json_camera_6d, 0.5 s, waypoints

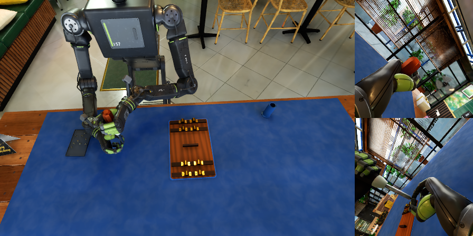R -227 112 763, 100 -2 -10, -3 85 -53, 0, tips 18 39 106, 20 51 108, 7 45 63, -10 42 57, -22 41 52. L -290 33 602, -88 36 -31, -47 -66 58, 0, tips 35 -64 102, 20 -37 68, 5 -36 68, -9 -32 64, -22 -30 62. Base. Camera 824, -2 -53 -85
{"right": {"position": [-0.227, 0.112, 0.763], "rotation": [-0.092, -0.527, -0.845, -0.034, 0.849, -0.527], "gripper": 0.000, "thumb": [0.018, 0.039, 0.106], "index": [0.020, 0.051, 0.108], "middle": [0.007, 0.045, 0.063], "ring": [-0.010, 0.042, 0.057], "little": [-0.022, 0.041, 0.052]}, "left": {"position": [-0.290, 0.033, 0.602], "rotation": [-0.006, -0.658, -0.753, -0.475, -0.661, 0.581], "gripper": 0.000, "thumb": [0.035, -0.064, 0.102], "index": [0.020, -0.037, 0.068], "middle": [0.005, -0.036, 0.068], "ring": [-0.009, -0.032, 0.064], "little": [-0.022, -0.030, 0.062]}, "base": [0.000, 0.000, 0.000]}

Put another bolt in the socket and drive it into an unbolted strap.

{"right": {"position": [-0.226, 0.112, 0.762], "rotation": [-0.092, -0.528, -0.845, -0.033, 0.849, -0.527], "gripper": 0.000, "thumb": [0.019, 0.043, 0.104], "index": [0.020, 0.048, 0.106], "middle": [0.007, 0.045, 0.064], "ring": [-0.010, 0.042, 0.057], "little": [-0.022, 0.041, 0.052]}, "left": {"position": [-0.290, 0.033, 0.604], "rotation": [-0.009, -0.656, -0.755, -0.444, -0.674, 0.591], "gripper": 0.000, "thumb": [0.035, -0.066, 0.102], "index": [0.021, -0.047, 0.057], "middle": [0.005, -0.046, 0.058], "ring": [-0.010, -0.044, 0.052], "little": [-0.022, -0.041, 0.047]}, "base": [0.000, 0.000, 0.000]}
